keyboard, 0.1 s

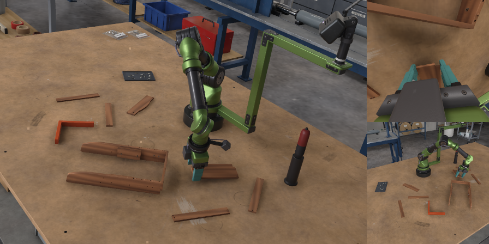R 140 897 1215, 2 96 28, -24 -26 93, 59. Camera 1696, 6 51 86, 99 -11 0

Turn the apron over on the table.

> f3 s1 j2 x10
